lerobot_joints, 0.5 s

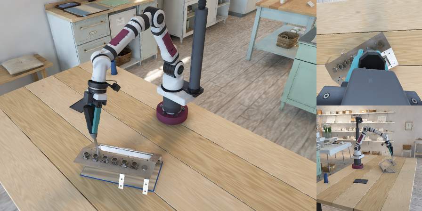R joints -2 21 93 -6 50 -8, 499 35 250, 39 10 -92, -11 -98 -15, 27. Camera 838 678 850, -59 -55 -59, -68 73 0
{"j1.pos": -1.7, "j2.pos": 21.3, "j3.pos": 92.6, "j4.pos": -6.5, "j5.pos": 50.4, "j6.pos": -8.0, "grip.pos": 34}

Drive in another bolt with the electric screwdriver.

{"j1.pos": 5.1, "j2.pos": 17.4, "j3.pos": 100.3, "j4.pos": 9.9, "j5.pos": 47.3, "j6.pos": -22.8, "grip.pos": 0}
